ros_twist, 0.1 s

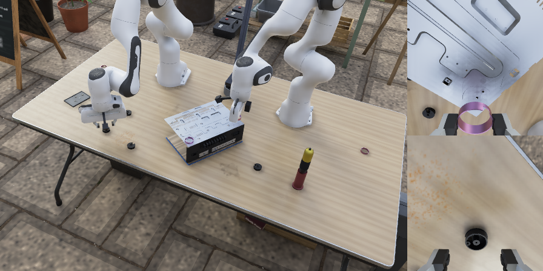R 593 -408 58, 0 -1 -100, 65 -76 0, 56. L 347 145 148, 0 1 -100, -99 -11 0, 36. Camera 1611 505 1215, -68 -28 -68, -42 91 5

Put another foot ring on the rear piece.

right_twist: {linear: {x: 0.000, y: 0.001, z: 0.000}, angular: {x: 0.00, y: 0.00, z: 0.00}}
right_gripper: {position: 0.056}
left_twist: {linear: {x: -0.008, y: 0.003, z: -0.054}, angular: {x: 0.00, y: 0.00, z: 0.00}}
left_gripper: {position: 0.030}
